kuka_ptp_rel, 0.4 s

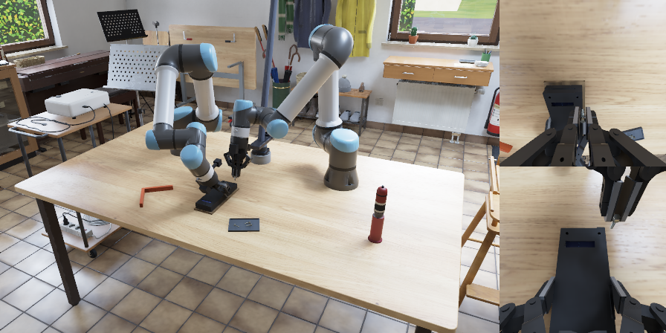R joints 29 33 95 96 74 24, 402 1 32, -58 0 -82, 0 100 0, 71. L joints 47 5 132 149 103 45, 311 37 89, 30 1 -95, 0 100 1, 8. Camera 1565 768 819, -79 -42 -44, -46 89 -2

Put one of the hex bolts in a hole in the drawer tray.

R: GRIP(60.0)
L: PTP_REL {A1 2.23, A2 2.72, A3 0.87, A4 4.75, A5 2.19, A6 2.38}
L: GRIP(5.4)
